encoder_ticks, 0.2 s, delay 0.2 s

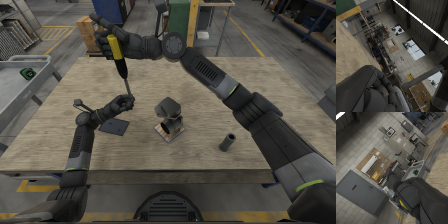R joints 70 9 -57 86 109 -34 52, 435 204 1243, -57 82 0, 82 57 0, 0, tips 66 95 80, 22 48 75, 5 45 76, -11 44 76, -29 47 75. L joints 16 15 4 81 114 -74 12, 465 145 993, -27 -93 25, -96 28 -2, 0, tips 19 -41 105, 19 -54 108, 7 -45 63, -10 -43 56, -22 -42 51. Torso joints 327. Base. Head 0 50. Camera 79 2 1413, 63 0 -78, 0 -100 0
2850,2151,1404,3026,3288,1662,2635,0,66,95,80,22,48,75,5,45,76,-11,44,76,-29,47,75,2230,2222,2098,2972,3350,1208,2185,0,19,-41,105,19,-54,108,7,-45,63,-10,-43,56,-22,-42,51,327,0,0,2048,2048,2616

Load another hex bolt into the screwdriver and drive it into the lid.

2853,2152,1402,3026,3287,1660,2638,0,65,96,79,22,48,72,5,45,72,-12,45,72,-29,47,74,2230,2222,2097,2971,3350,1208,2185,0,19,-45,104,20,-49,105,7,-45,63,-10,-43,56,-21,-42,51,328,0,0,2048,2047,2616
